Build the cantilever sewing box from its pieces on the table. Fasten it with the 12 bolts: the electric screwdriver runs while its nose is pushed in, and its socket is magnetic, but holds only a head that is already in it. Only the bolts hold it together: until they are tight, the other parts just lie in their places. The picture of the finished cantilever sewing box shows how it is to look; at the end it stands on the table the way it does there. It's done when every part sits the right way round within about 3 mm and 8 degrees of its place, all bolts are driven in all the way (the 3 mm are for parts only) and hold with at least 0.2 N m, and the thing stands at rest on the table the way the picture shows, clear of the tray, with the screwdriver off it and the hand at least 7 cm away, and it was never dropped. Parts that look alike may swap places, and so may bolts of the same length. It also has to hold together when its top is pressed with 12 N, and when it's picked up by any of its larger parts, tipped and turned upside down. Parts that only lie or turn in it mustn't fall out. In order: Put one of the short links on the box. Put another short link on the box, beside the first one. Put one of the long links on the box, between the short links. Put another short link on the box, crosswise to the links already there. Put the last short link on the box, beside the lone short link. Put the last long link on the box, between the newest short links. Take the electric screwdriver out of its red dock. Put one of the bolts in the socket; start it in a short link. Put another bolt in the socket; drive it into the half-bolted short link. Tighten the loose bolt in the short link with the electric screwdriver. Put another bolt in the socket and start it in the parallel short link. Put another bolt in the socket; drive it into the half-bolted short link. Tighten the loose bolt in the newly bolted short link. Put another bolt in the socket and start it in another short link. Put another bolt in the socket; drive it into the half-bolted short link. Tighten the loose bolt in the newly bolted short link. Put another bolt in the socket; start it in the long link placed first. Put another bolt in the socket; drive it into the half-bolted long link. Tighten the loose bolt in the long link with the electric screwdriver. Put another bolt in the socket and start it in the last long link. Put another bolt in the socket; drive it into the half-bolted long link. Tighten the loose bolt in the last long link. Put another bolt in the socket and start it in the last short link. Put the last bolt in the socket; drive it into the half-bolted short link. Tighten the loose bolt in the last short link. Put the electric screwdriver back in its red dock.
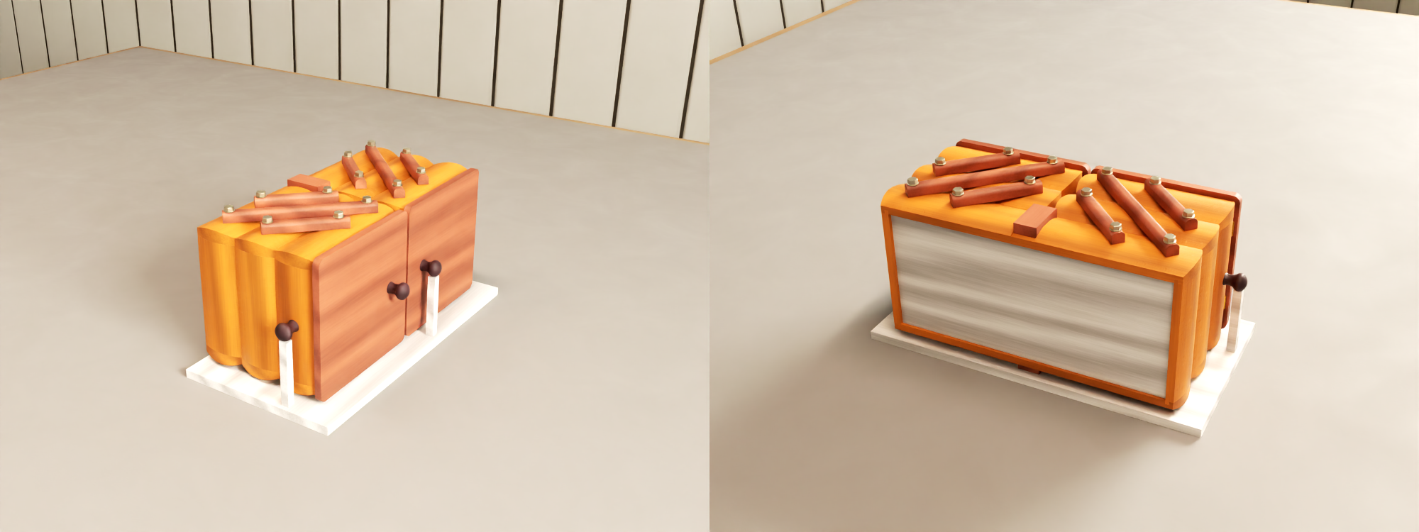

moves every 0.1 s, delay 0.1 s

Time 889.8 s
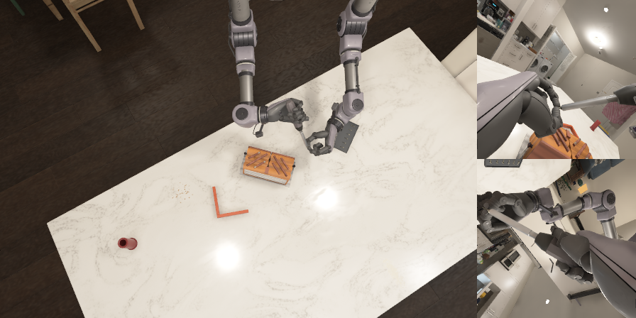C573 R561750355572465440567512573000t563597578i520533577m505529563r490528560l473540571e507752443 L566789346406518471474518595000t516459608i521448609m505456568r488459560l473461555e608752456

hold
L500499500501503499500
R501499499 L500499499502504498500
L500499499500501499500
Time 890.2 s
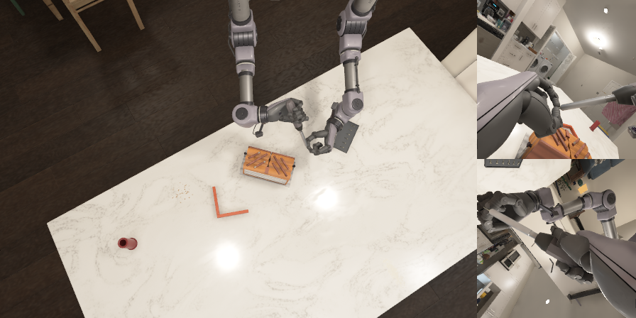C573 R561749355572465440567512573000t563597578i520533577m505529563r490528560l473540571e507752443 L566789346406519473476518595000t516459608i521448609m505456568r488459560l473461555e608752456

L499499501499498501500
Ri500500495
hold
L500500499
